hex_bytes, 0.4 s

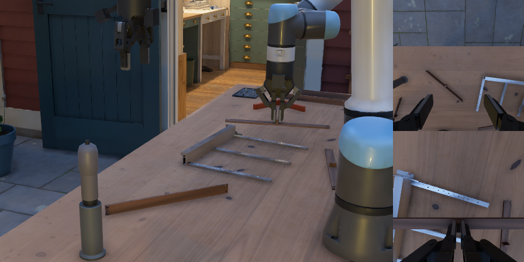R 231 406 1494, 0 100 0, 98 0 -21, 7. L -136 220 1243, 0 100 -1, 37 1 93, 85. Camera 513, 0 29 96, 100 -1 0

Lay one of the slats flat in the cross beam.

68A81880980680B236FFF800800800800800800000
